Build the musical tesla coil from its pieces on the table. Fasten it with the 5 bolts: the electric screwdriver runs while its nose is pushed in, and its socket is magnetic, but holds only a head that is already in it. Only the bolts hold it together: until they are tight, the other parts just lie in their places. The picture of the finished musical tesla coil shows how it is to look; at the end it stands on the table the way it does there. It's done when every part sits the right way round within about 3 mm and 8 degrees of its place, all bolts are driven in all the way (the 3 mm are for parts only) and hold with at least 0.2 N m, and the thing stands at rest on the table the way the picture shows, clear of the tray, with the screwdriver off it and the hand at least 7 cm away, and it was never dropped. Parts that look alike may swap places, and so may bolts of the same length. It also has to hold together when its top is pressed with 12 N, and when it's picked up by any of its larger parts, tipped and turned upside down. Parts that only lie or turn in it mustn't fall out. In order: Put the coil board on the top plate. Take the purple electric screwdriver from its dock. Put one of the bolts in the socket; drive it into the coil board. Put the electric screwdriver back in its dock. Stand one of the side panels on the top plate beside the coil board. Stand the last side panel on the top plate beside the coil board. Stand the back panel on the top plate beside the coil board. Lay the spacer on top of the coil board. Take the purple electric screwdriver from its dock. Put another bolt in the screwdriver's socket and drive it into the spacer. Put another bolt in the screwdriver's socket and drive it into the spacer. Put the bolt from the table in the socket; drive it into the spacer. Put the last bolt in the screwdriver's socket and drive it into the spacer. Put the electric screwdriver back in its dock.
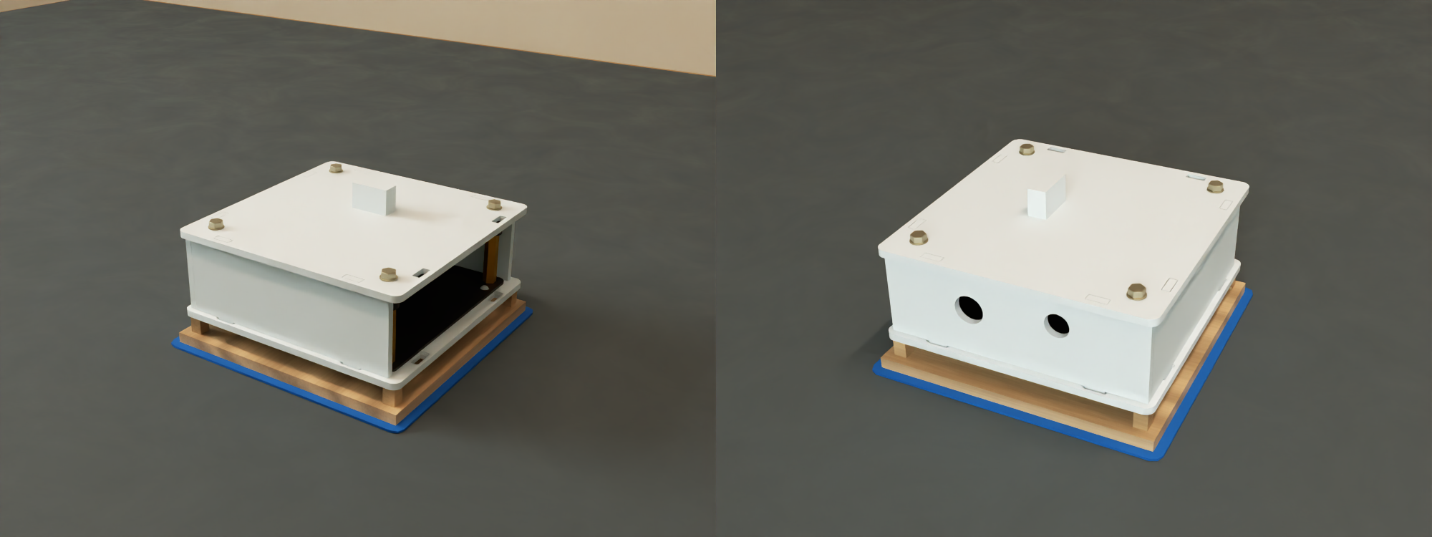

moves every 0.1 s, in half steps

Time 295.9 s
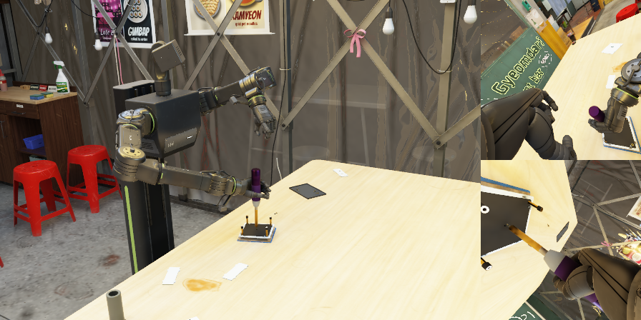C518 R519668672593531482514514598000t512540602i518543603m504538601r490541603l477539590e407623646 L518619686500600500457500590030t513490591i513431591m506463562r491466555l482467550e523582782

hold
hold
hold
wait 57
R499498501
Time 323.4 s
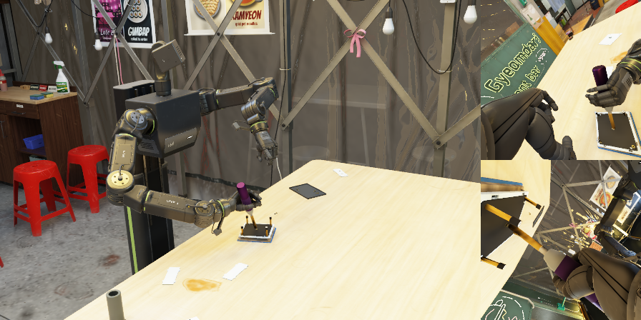C518 R511669660599511490512473596000t512541601i518543604m504538601r490541603l477539590e396646653 L519642684501600499457501590031t512490591i513430592m505463562r492466556l482467550e526593779

R499464501501500499500 L519492535
R499474501 L511496523
hold
hold
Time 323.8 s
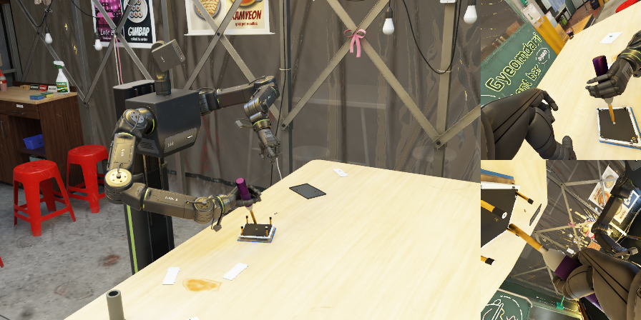C518 R511666660599510490512473595000t512541601i518543604m504538601r490541603l477539590e395644652 L521641687500600500457500590031t512490591i513430592m505463562r492466556l482467550e527592783

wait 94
Rt508525485
hold
hold
hold
hold
R500496503
R498484504
R500470506
R500444506
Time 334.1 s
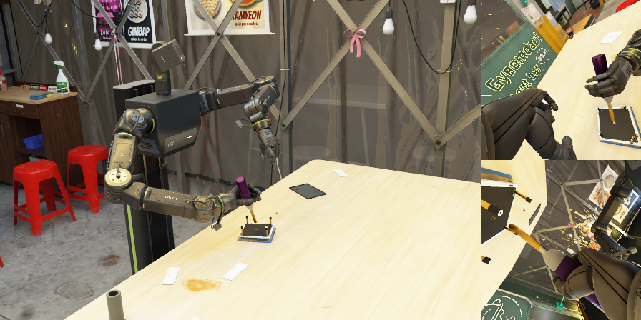C518 R511664660599510490512473595000t512541601i518543604m503538601r490541603l477539590e395644652 L521641687500600500457500590031t512490591i513430592m505463562r492466556l482467550e527592783

R498422507
R498420504
R498434504
R498458504
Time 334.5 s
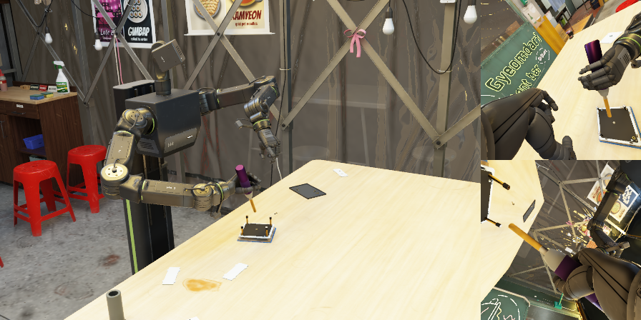C518 R511653660599510490512473595000t512541601i518543604m503538601r490541603l477539590e393638650 L521641687500600500457500590031t512490591i513430592m505463562r492466556l482467550e527592783

L500498503
hold
hold
hold
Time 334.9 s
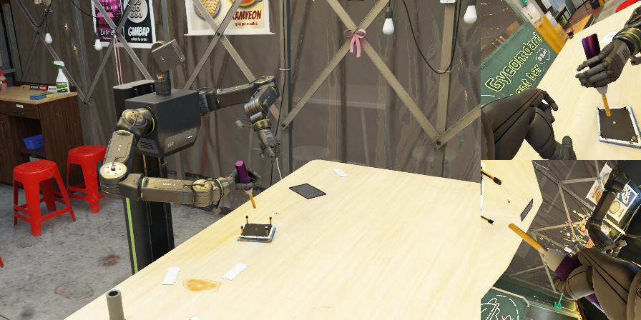C518 R511651661599510490512473595000t512541601i518543604m503538601r490541603l477539590e393637649 L521641687500600500457500590031t512490591i513430592m505463562r492466556l482467550e527592783

hold
hold
B500496500
B500488500
B500479500
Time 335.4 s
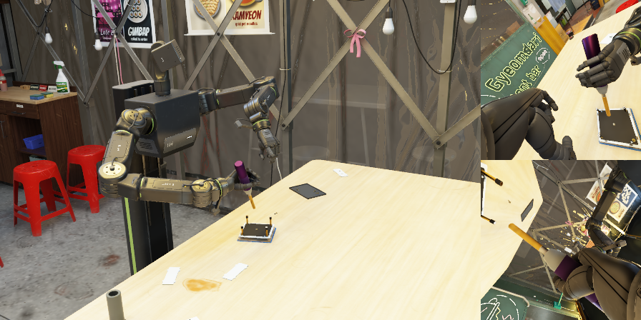C518 R510650659599510490512473596000t512541601i518543604m503538601r490541603l477539590e392637648 L520641685500600499457501590031t512490591i513430592m505463562r492466556l482467550e526592781

B500469500
B500460500
B500453500
B500447500
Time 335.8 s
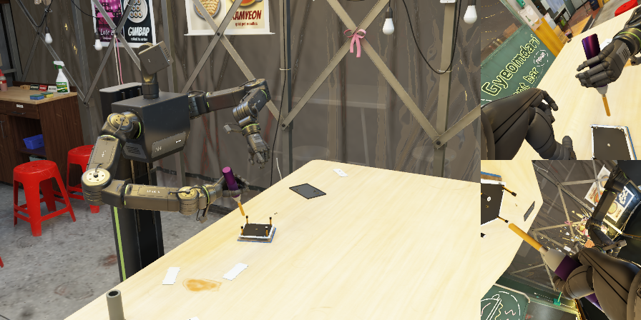C518 R500651644599510490512473595000t512541601i518543604m503538601r490541603l477539590e383637634 L509641670500600500457500590031t512490591i513430592m505463562r492466556l482467550e517592768

B500442500
B500438500
B500436500
B501436500
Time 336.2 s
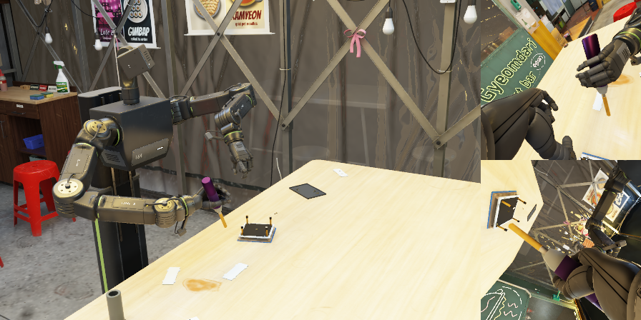C518 R484651621599510490512473595000t512541601i518543604m503538601r490541603l477539590e368637613 L494641648500600500457500590031t512490591i513430592m505463562r492466556l482467550e502592747

B501438499
B500441499
B500446500
B500452500
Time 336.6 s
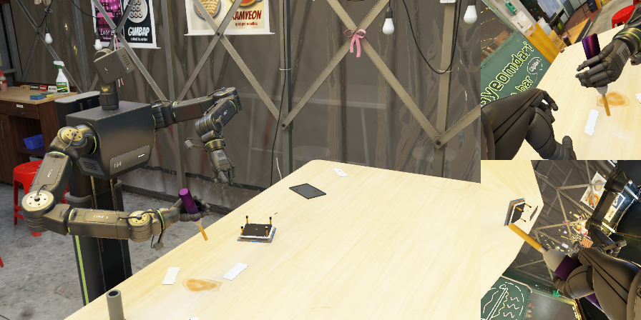C518 R470651601599510490512473595000t512541601i518543604m503538601r490541603l477539590e353637592 L480641627501600500457500590031t512490591i513430592m505463562r492466556l482467550e487592726

B500458500
B500466500
B500476500
B500486500
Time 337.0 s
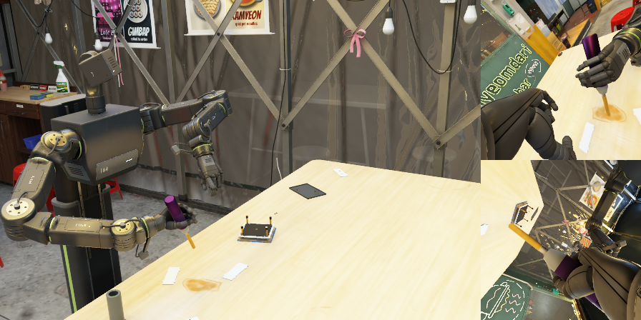C518 R462651590599510490512472595000t512541601i518543604m503538601r490541603l477539590e345637580 L472641616501600500457500590031t512490591i513430592m505463562r492466556l482467550e479592714

hold
hold
hold
hold
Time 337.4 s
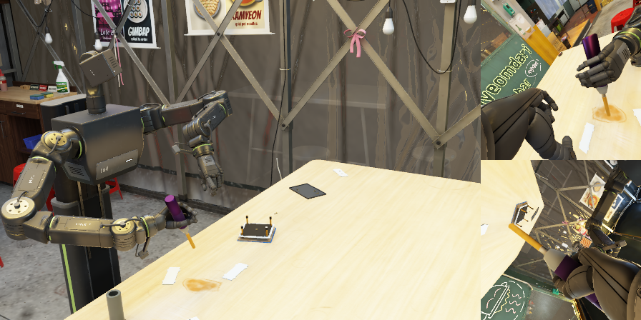C518 R463650590599510490512473595000t512541601i518543604m503538601r490541603l477539590e344637579 L473641617500600500457500590031t512490591i513430592m505463562r492466556l482467550e478592712

hold
hold
hold
hold
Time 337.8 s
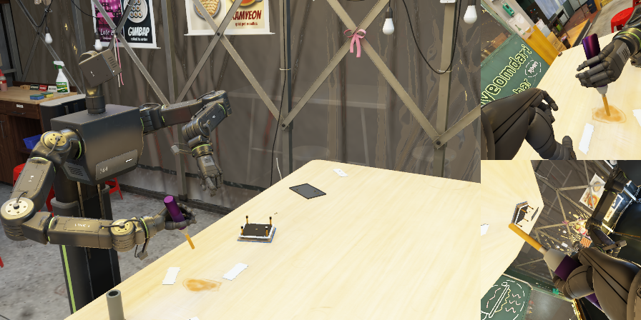C518 R462651590599510490512473595000t512541601i518543604m503538601r490541603l477539590e344637579 L472641616500600500457500590031t512490591i513430592m505463562r492466556l482467550e478592712

hold
hold
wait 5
R490496495497502503500
R481494485496502504500
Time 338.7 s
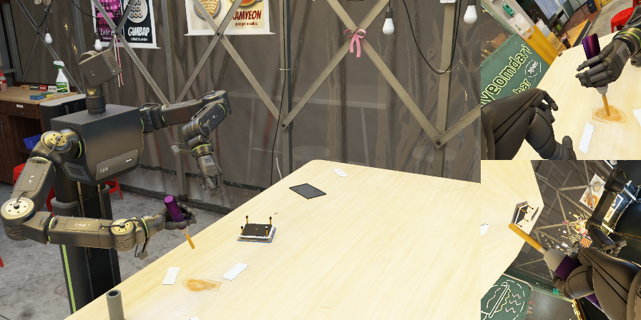C518 R462651590599510490512473595000t512541601i518543604m503538601r490541603l477539590e344637579 L472641616500600500457500590031t512490591i513430592m505463562r492466556l482467550e478592712

R463488466491506508500
R447484446487508512500
R430480428484512515500
R422478420481514518500
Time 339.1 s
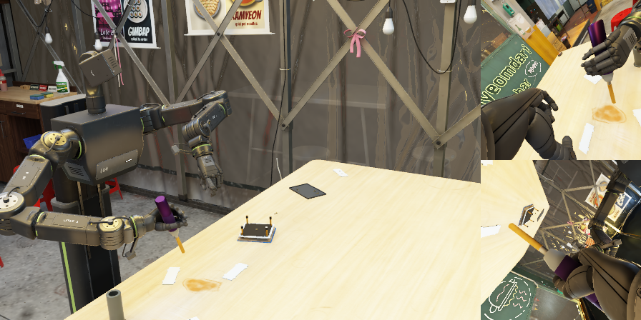C518 R455649582598515485517479596000t512541601i518543604m503538601r490541603l477539590e337631577 L472641616500600500457500590031t512490591i513430592m505463562r492466556l482467550e478592712

R418478415480516519500
R418476415480516519500
R418476415480514519500
R417476414481514518500
